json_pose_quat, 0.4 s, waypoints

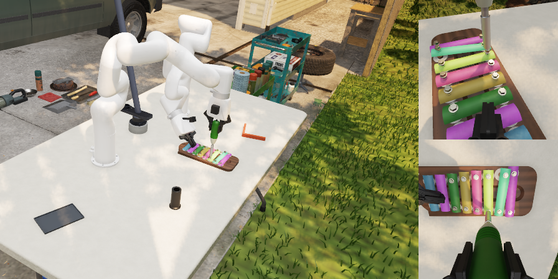R 458 -33 197, 0 -5 -100, 100 3 0, 36. L 331 -3 49, 78 -26 -56, -31 -95 1, 0. Camera 1058 -1475 1010, -35 80 -49, 88 46 12
{"right": {"position": [0.458, -0.033, 0.197], "rotation": [0.018, 0.694, 0.719, -0.018], "gripper": 0.036}, "left": {"position": [0.331, -0.003, 0.049], "rotation": [0.075, 0.874, -0.137, 0.460], "gripper": 0.000}}

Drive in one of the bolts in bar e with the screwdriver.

{"right": {"position": [0.458, -0.033, 0.193], "gripper": 0.026}, "left": {"position": [0.331, 0.000, 0.044], "rotation": [0.072, 0.876, -0.137, 0.457], "gripper": 0.001}}
